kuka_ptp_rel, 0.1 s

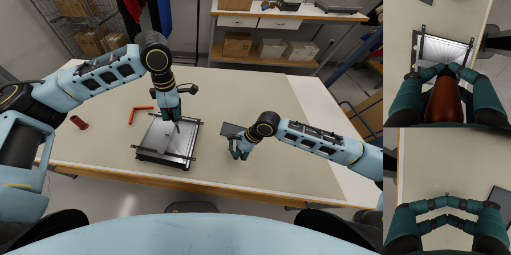R joints 49 66 -72 122 76 -69 52, 375 -192 70, 0 26 -97, 100 0 0, 0, tips 19 -4 108, 19 5 108, -19 5 109, -19 -5 109. L joints 86 32 -74 108 91 -99 75, 427 63 264, 2 -7 -100, -100 -1 -2, 5, tips 21 10 128, 19 -11 129, -19 -3 129, -19 7 130. Torso joints 693. Base. Head 0 55. Camera 126 -1 622, 57 0 -82, 0 -100 0

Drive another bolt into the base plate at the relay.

R: PTP_REL {A1 -0.98, A2 0.67, A3 0.41, A4 -0.52, A5 2.40, A6 2.31, A7 -2.29}
L: PTP_REL {A1 -0.72, A2 -0.36, A3 0.42, A4 0.76, A5 -0.16, A6 1.40, A7 0.94}
L: GRIP(0.2)
